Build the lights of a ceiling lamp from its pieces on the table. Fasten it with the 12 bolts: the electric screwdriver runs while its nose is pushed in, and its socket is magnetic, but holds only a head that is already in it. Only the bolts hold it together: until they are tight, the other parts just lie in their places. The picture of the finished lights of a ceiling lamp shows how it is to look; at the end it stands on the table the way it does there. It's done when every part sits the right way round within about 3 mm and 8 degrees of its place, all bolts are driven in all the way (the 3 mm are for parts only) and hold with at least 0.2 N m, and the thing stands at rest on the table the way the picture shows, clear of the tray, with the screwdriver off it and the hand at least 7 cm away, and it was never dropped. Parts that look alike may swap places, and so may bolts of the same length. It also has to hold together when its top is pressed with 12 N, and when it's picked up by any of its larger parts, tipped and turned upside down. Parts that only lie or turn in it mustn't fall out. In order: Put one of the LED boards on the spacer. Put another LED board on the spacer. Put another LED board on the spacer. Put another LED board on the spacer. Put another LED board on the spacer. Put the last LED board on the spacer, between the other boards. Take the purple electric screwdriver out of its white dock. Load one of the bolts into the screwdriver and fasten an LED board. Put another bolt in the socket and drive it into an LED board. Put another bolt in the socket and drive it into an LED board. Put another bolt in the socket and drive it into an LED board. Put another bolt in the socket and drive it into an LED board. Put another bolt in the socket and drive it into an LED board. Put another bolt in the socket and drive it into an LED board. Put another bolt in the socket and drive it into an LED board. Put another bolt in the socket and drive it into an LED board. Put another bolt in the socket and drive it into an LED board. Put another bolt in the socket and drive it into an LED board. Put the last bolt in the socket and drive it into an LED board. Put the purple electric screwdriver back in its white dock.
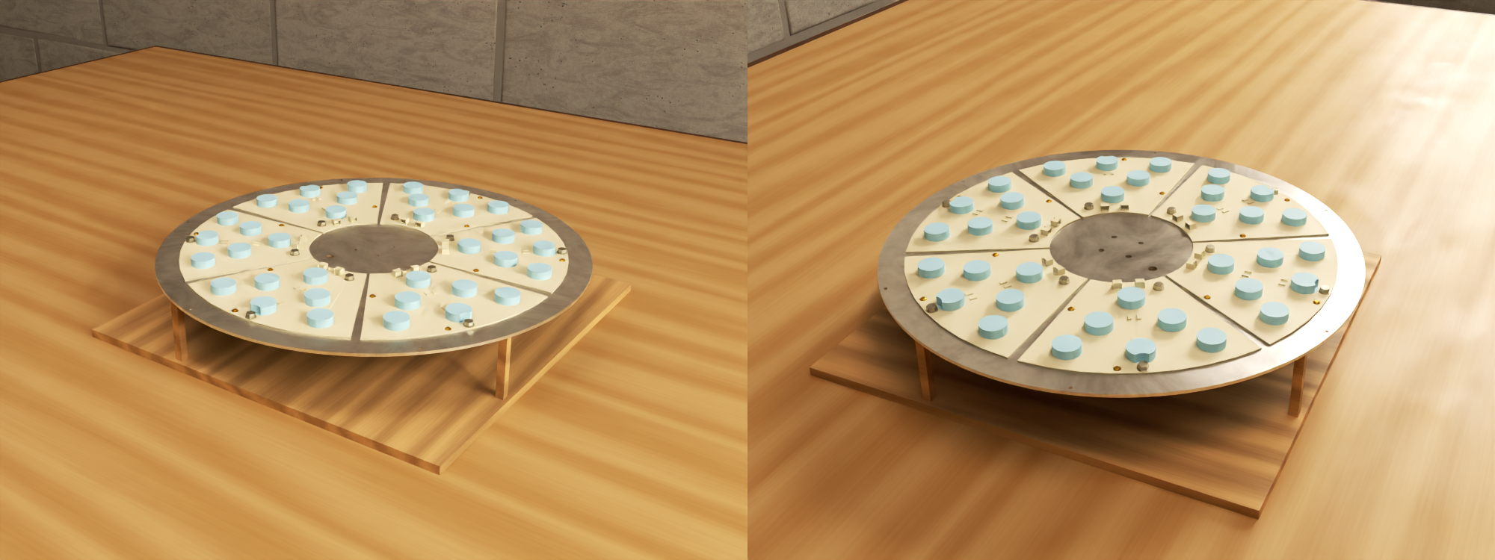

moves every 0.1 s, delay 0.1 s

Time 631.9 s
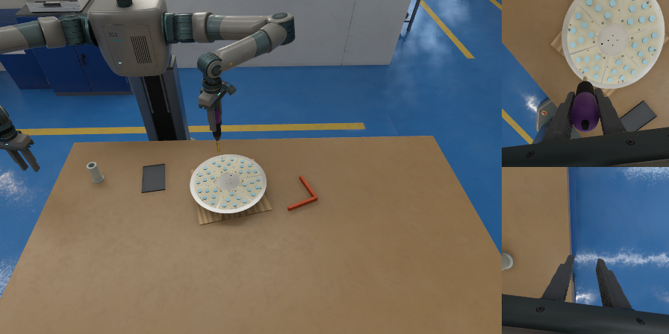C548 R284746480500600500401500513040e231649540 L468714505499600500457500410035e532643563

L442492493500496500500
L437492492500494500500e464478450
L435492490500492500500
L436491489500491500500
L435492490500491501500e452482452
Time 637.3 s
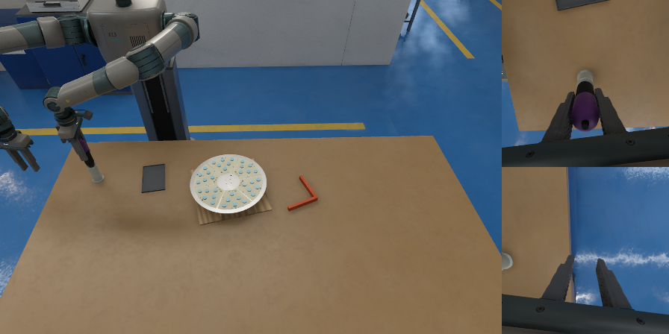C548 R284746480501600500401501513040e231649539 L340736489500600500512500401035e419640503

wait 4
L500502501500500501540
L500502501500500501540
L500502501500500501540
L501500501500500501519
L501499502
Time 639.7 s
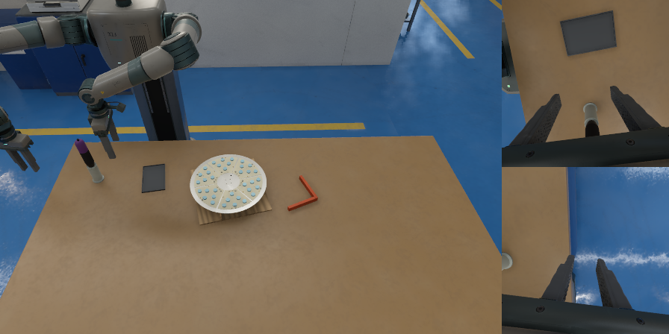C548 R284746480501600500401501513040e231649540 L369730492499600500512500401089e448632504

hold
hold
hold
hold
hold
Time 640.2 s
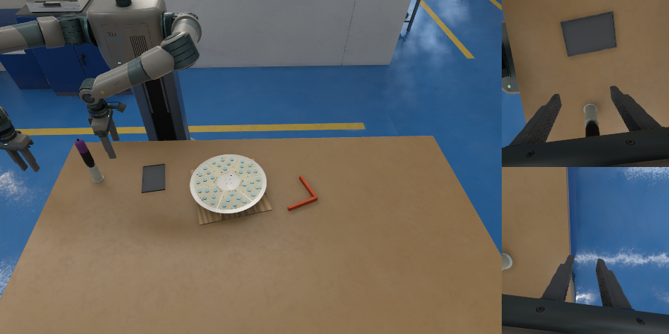C548 R284746480501600500401501513040e231649539 L369730492499600500512500401089e448632504

hold
hold
hold
hold
hold
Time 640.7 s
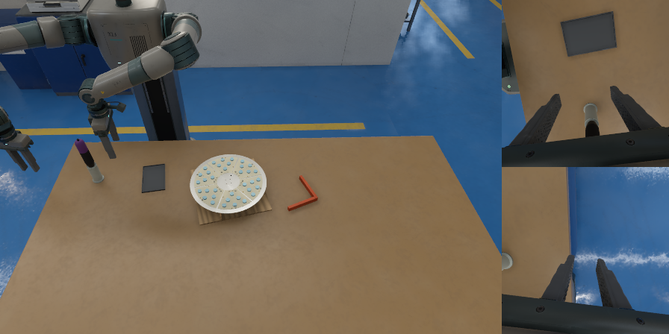C548 R284746480501600500401501513040e231649539 L369730492499600500512500401089e448632504

done
